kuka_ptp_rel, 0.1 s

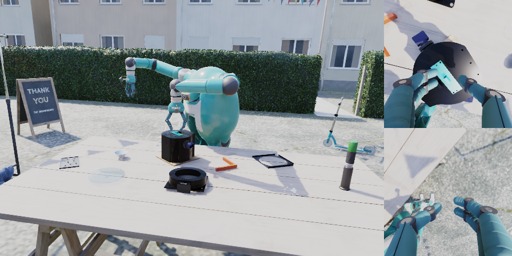R joints 81 94 -64 107 104 -93 122, 398 -391 298, 0 0 -100, 4 -100 0, 22, tips 0 -21 146, 12 18 146, -12 19 147. L joints 79 69 -68 118 -88 87 32, 389 217 195, -2 0 -100, 83 -55 -2, 38, tips 0 28 146, 12 -27 147, -12 -27 147. Torso joints 487. Base. Camera 1176 1453 587, -57 -78 -26, -81 58 3

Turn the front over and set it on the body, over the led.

R: PTP_REL {A1 -0.04, A2 0.03, A3 -0.01, A4 -0.05, A5 0.01, A6 0.04, A7 -0.09}
R: GRIP(21.9)
L: PTP_REL {A1 -0.85, A2 1.75, A3 0.49, A4 -2.10, A5 -0.40, A6 -0.94, A7 -3.17}
L: GRIP(43.4)
